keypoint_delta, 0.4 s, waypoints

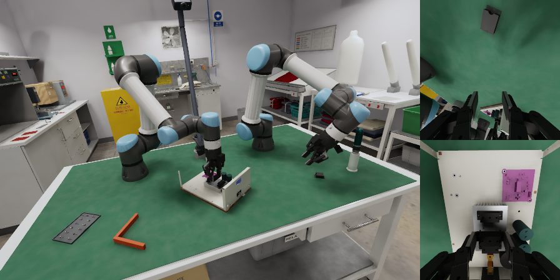R -18 517 814, 0 100 0, 65 0 76, 47. L 419 468 828, -46 83 30, -7 30 -95, 43. Camera 1360, -3 38 92, 100 8 0

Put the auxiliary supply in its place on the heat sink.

R500510501506500506493500492 L512506532542516467556538470
